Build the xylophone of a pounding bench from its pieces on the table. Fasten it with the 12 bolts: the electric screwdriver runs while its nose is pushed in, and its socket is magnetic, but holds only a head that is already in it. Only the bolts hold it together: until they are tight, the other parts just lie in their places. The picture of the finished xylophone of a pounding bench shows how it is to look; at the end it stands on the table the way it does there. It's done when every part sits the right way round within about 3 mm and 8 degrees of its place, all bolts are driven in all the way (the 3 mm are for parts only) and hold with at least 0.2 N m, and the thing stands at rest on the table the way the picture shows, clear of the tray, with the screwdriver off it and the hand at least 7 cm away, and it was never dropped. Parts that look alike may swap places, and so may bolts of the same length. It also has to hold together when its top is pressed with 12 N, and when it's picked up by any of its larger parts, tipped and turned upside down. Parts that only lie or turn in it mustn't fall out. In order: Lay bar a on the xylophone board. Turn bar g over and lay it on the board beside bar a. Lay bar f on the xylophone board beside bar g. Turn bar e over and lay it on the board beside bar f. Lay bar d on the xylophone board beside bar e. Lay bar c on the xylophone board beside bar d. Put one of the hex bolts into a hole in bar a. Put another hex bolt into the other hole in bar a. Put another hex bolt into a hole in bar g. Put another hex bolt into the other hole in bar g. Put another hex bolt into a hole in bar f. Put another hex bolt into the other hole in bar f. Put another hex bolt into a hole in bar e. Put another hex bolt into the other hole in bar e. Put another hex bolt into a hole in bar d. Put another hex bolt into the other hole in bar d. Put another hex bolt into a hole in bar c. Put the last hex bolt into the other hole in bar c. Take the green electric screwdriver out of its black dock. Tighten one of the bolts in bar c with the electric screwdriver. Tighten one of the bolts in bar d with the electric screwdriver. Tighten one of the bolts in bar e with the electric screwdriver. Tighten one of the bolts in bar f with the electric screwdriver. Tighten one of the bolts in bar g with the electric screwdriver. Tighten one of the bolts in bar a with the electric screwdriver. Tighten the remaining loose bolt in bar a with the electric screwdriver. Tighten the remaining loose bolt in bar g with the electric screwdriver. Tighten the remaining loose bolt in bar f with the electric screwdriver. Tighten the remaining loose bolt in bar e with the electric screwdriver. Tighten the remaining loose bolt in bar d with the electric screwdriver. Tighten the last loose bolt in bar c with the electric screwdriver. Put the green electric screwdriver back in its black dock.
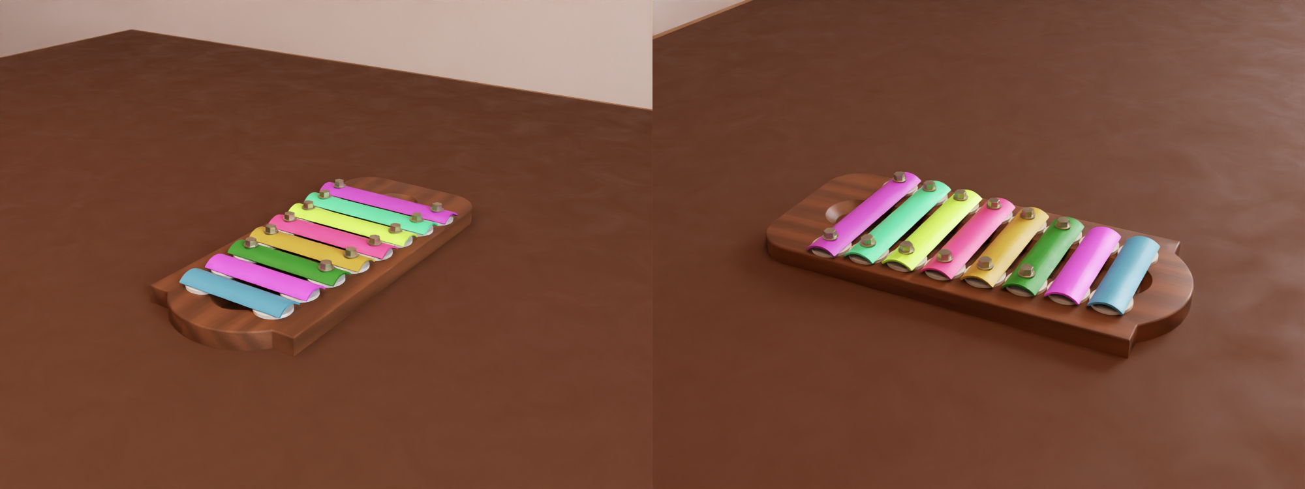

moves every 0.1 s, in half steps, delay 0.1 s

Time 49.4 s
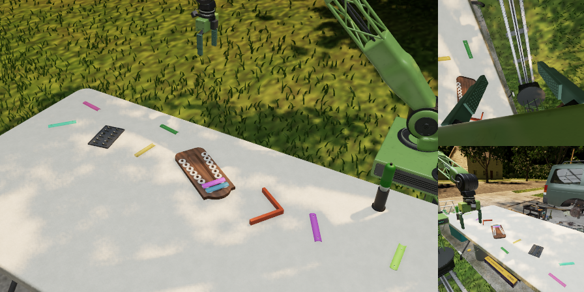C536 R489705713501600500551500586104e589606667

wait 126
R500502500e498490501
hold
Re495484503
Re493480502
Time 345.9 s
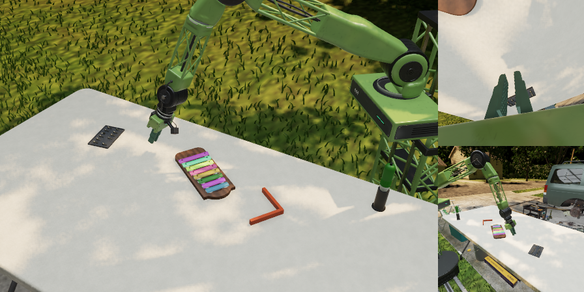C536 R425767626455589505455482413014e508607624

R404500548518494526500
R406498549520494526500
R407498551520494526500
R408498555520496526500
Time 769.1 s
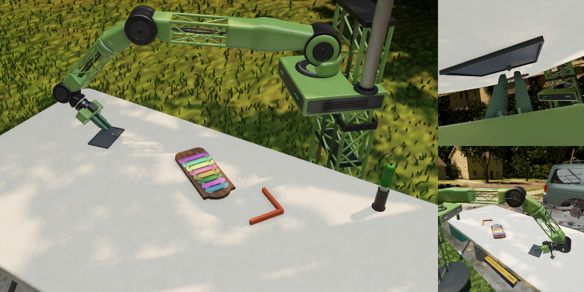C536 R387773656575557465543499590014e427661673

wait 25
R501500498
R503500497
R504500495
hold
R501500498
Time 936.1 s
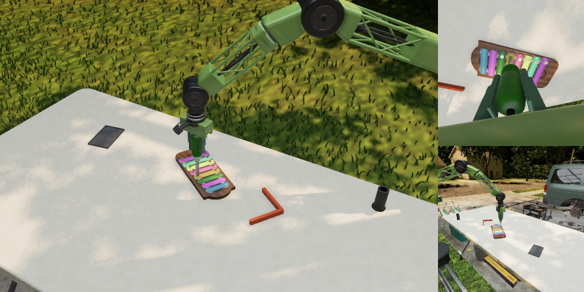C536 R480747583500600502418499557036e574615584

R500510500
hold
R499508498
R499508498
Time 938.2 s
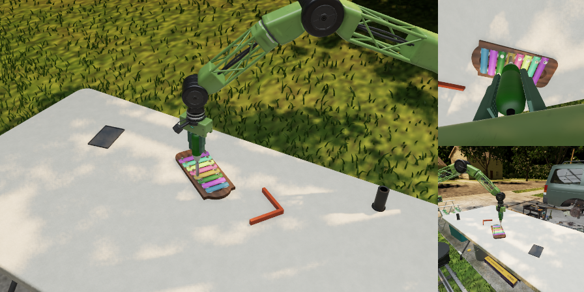C536 R480746583500600501418500557036e574614584

R500496500
R501492498
R502490499
hold
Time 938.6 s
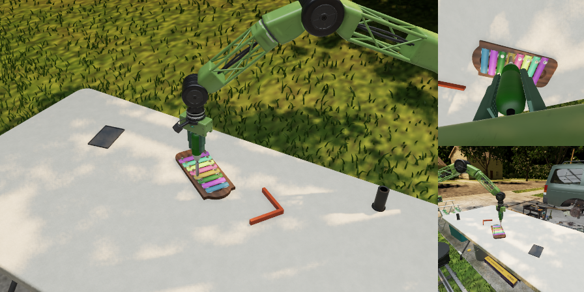C536 R480745582500600501418500557036e574614584

R500496500
hold
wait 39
R496492505
R490482514
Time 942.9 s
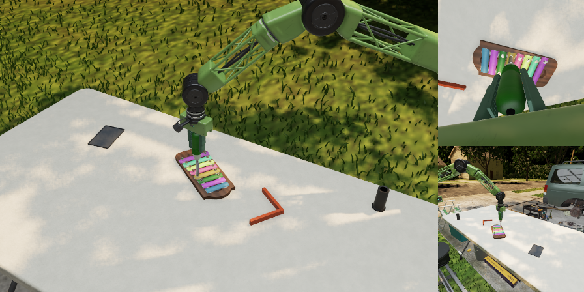C536 R480745583501600501418500557036e574614584

R485482523
R484490527
R485500523
R490506514
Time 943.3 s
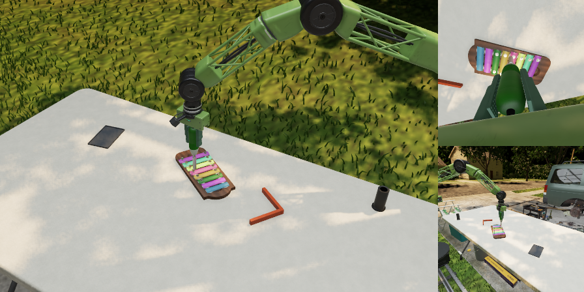C536 R476742588501600501418500557036e574614587

R496508505
R499506502
R500502500500508500500
R500502500500524500500
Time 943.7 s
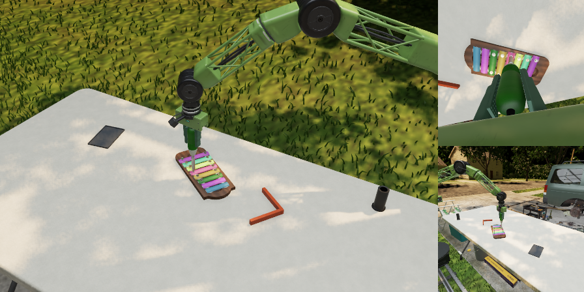C536 R476744589501600501418500558036e573617589

R500502500500534500500
R498500499500536500500
R498500499500534500500
R501500498500534500500
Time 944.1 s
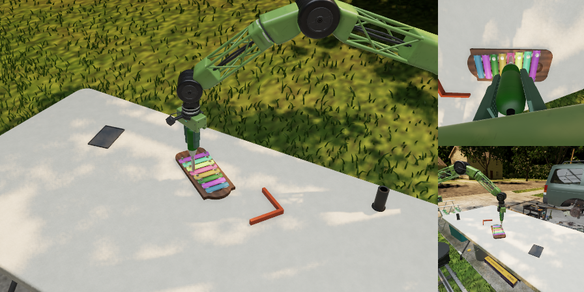C536 R476745589501600501438500578036e573618589

R502498499499536502500
R504496501499536502500
R501498502500536500500
R499498504500536500500
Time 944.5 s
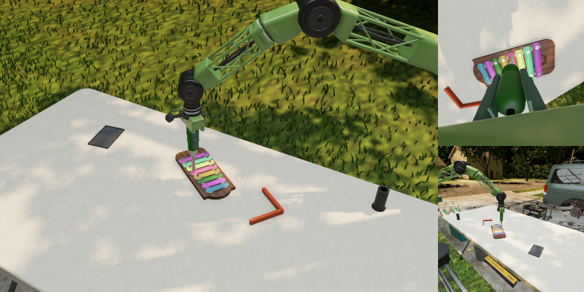C536 R476745589501600501462500592036e573617589

R499498504500536500500
R498496501500536500500
R498498499502534501500
R500500500502534501500
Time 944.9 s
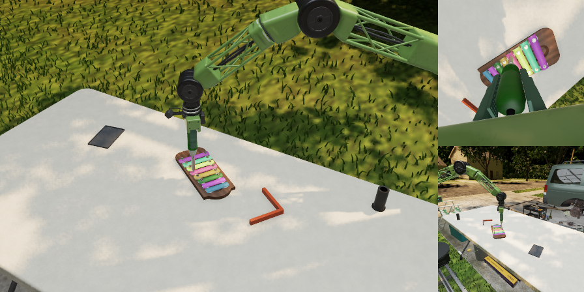C536 R477745589502600500488500599036e573618589

R502500501502528501500
hold
R501500498
R501500498500500500500
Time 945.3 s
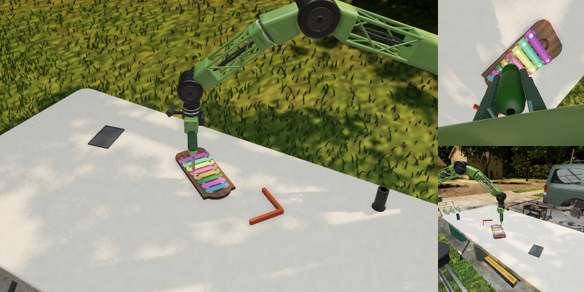C536 R477746589501600500501500600036e573618589

hold
R500500500
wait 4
R500502500
R499506502
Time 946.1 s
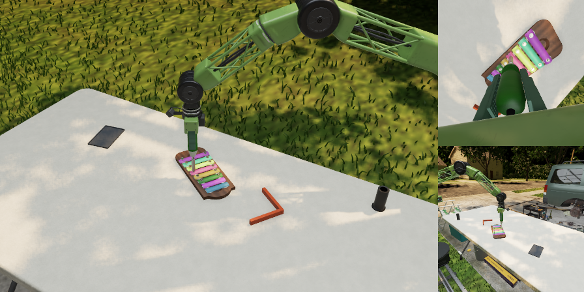C536 R477746589501600500501500600036e573618589

R499508502
R500510500
R500510500
hold
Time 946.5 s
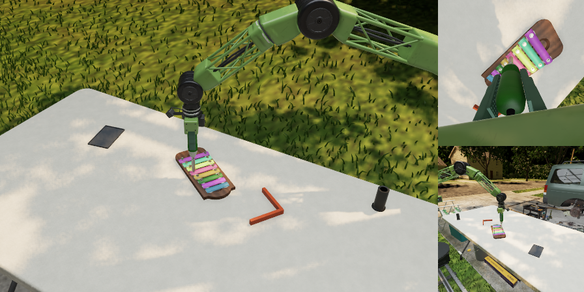C536 R477746589502600500501500600036e573619589

R499510502
hold
R502510501
hold
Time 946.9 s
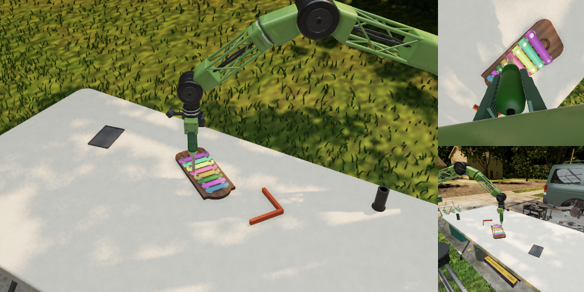C536 R477747589501600500501500600036e573619589

hold
hold
R502510501
hold
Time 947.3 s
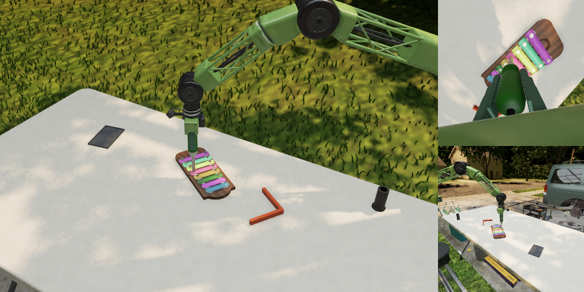C536 R477747589501600500501500600036e573618589

hold
R500508500
hold
R500510500
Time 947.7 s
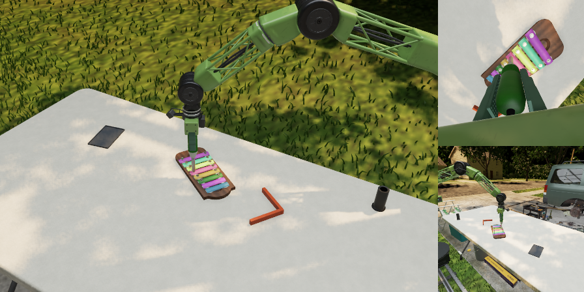C536 R477747589501600500501500600036e572619589

hold
hold
hold
hold
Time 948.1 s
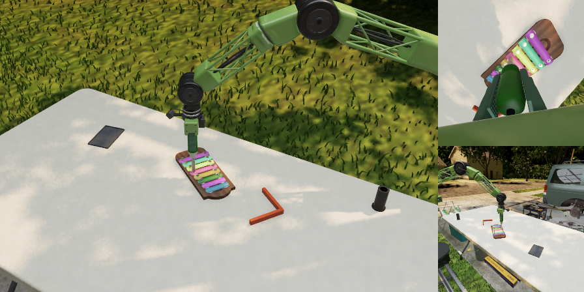C536 R477747589501600500501500600036e572619589

R500510500
hold
hold
hold
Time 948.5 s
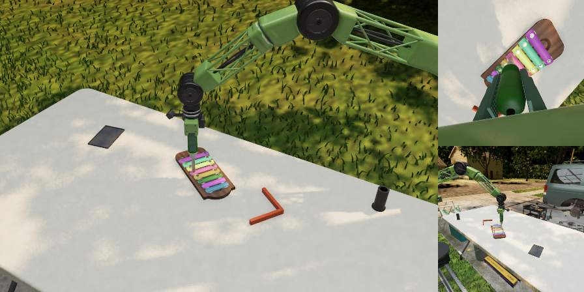C536 R477748589502600500501500600036e572619589

hold
hold
hold
hold
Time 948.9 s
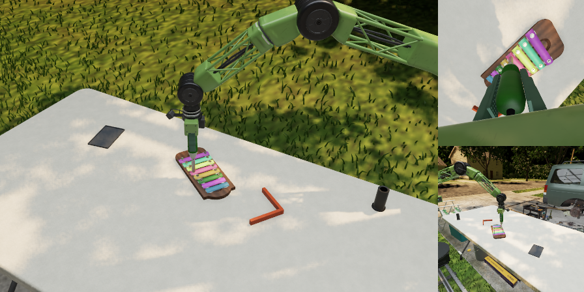C536 R477748589501600500501500600036e572619589

hold
hold
R500500500
R500492500
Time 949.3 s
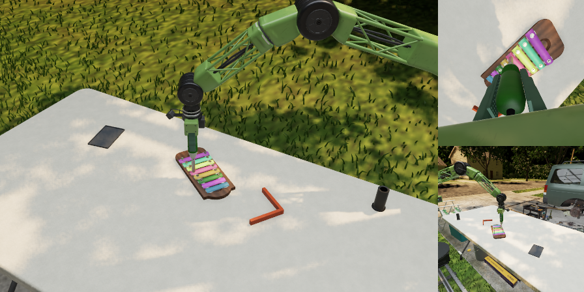C536 R477747589502600500501500600036e572619589

R502492501
R500492500
R500490500
R501492498
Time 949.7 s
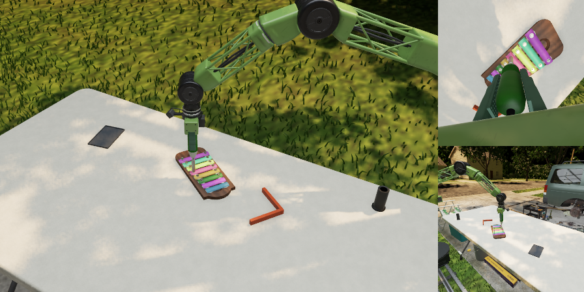C536 R477746589501600500501500600036e573618589

hold
R500496500
R499496502
R499492502
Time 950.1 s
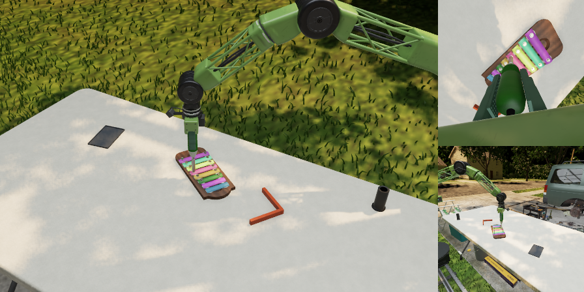C536 R477746589501600500501500600036e573618589

R500492500
R500492500
R500494500
hold
